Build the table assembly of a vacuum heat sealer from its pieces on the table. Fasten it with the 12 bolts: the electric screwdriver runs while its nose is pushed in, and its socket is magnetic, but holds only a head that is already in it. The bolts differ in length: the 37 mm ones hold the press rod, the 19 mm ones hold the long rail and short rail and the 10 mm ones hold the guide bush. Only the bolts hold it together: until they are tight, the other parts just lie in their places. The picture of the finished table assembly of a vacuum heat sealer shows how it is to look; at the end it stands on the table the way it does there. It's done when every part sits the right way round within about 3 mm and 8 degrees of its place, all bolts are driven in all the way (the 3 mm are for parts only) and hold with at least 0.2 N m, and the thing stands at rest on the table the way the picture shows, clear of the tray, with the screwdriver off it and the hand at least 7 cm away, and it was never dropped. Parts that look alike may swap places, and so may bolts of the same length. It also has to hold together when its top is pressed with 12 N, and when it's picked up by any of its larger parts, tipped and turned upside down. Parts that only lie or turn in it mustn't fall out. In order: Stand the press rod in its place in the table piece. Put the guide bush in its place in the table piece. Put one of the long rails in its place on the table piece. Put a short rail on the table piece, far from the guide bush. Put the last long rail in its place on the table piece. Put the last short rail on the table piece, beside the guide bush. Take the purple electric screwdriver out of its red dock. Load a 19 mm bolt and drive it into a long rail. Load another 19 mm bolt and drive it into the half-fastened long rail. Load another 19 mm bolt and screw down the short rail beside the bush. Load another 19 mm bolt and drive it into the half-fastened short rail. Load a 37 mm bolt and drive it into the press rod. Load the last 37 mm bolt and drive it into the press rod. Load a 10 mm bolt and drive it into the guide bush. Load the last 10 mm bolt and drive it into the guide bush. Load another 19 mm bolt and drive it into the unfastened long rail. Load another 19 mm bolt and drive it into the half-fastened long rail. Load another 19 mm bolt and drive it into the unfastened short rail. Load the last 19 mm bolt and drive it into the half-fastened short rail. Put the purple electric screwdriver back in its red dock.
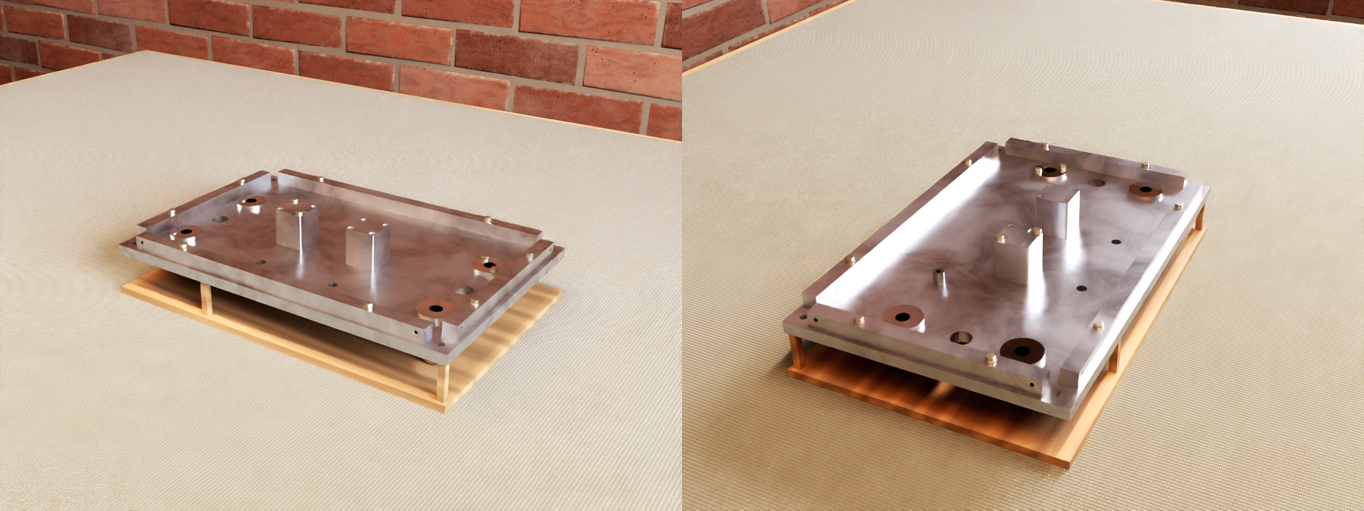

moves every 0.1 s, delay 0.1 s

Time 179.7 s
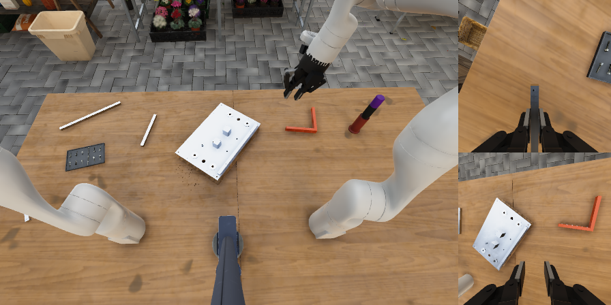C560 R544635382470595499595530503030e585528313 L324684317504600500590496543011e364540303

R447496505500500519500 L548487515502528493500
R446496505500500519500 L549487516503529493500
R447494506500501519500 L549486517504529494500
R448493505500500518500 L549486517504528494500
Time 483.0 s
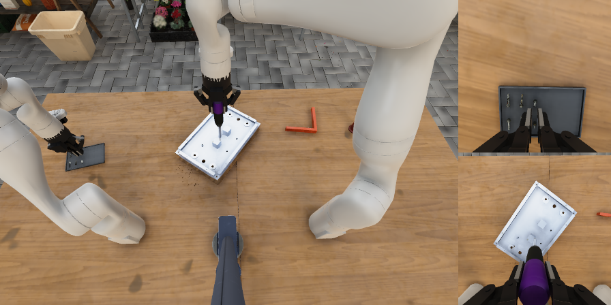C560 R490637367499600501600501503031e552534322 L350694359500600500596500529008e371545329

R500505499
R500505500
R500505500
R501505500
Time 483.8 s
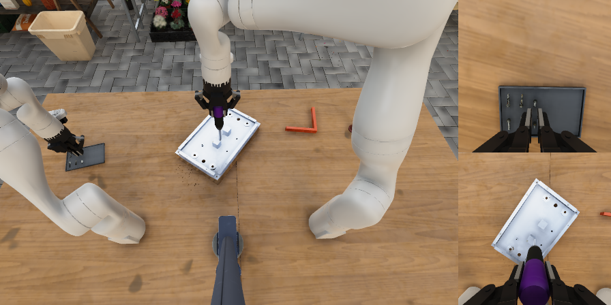C560 R491642367499600501600501503031e551535323 L350694359500600500596500529008e372545329

hold
R500501500
R500502500
hold
R500499500
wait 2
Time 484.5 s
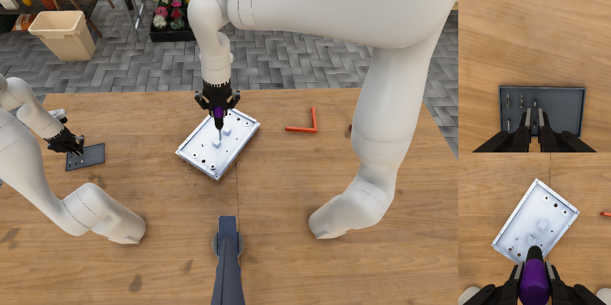C560 R490642367499600501600501503031e551535323 L350694359500600500596500529008e371545329

hold
hold
hold
hold
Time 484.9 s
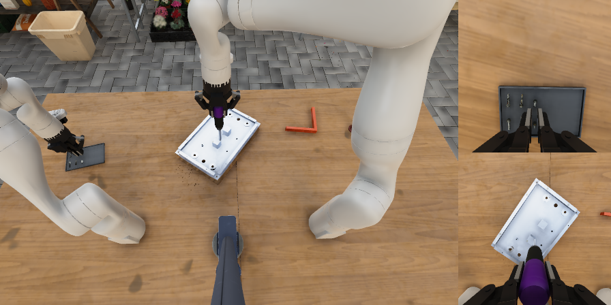C560 R490642367499600501600501503031e551535323 L350694359500600500596500529008e371545329

hold
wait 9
R500500500
R500502500
R500505500
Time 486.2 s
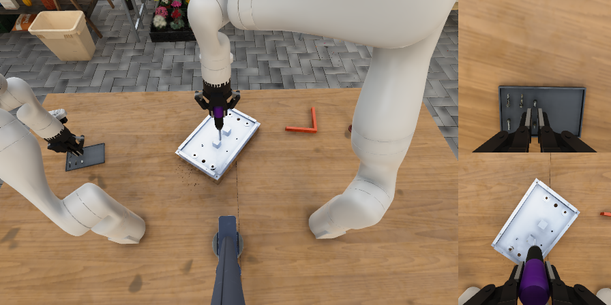C560 R490642367499600501600501503031e551535323 L350694359500600500596500529008e371545329

R500507500
R500508500
hold
R500506500
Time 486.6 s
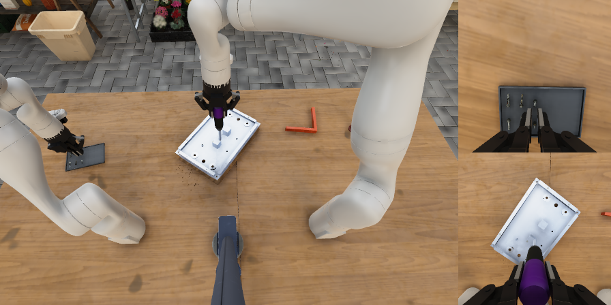C560 R490643367500600500600500503031e550535324 L350694359500600500596500529008e372545329

hold
R501506500
hold
hold
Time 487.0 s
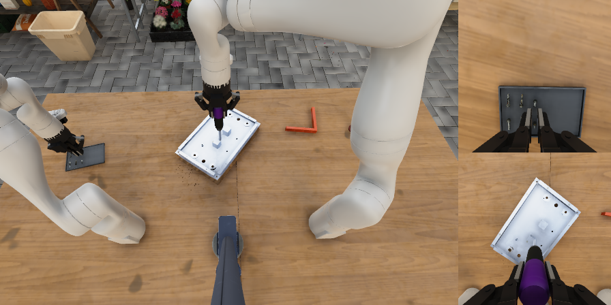C560 R490643367499600501600501503031e551535323 L350694359500600500596500529008e371545329

R500506500
hold
hold
hold
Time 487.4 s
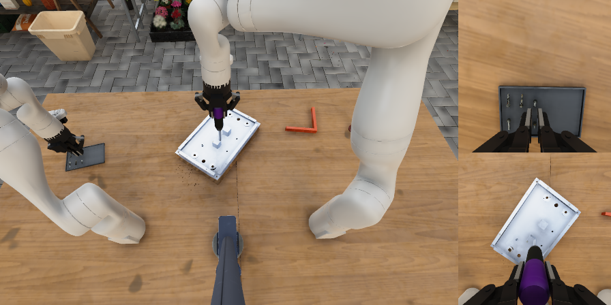C560 R490643367499600501600501503031e550535323 L350694359500600500596500529008e371545329

hold
R501507499
hold
hold
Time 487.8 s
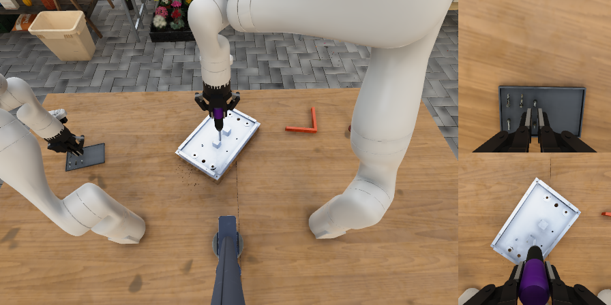C560 R490643367499600501600501503031e551535323 L350694359500600500596500529008e371545329

hold
R500507500
hold
hold
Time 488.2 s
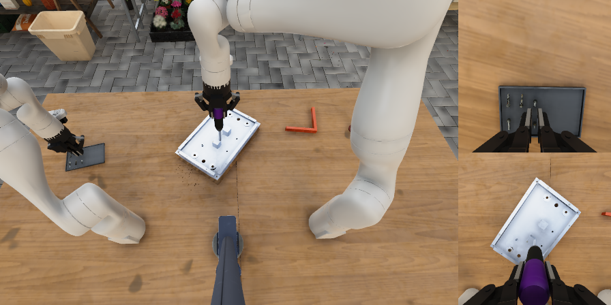C560 R490644367500600501600500503031e550535324 L350694359500600500596500529008e372545329

hold
hold
hold
hold
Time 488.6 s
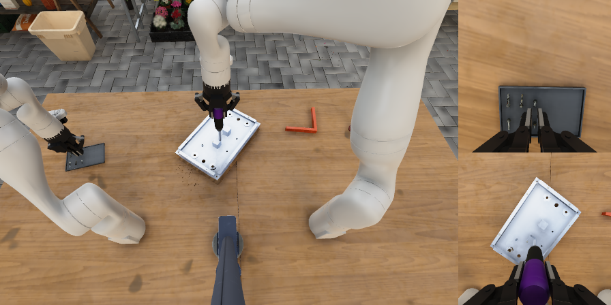C560 R490644367499600501600501503031e550535324 L350694359500600500596500529008e372545329

hold
R501507500
hold
hold
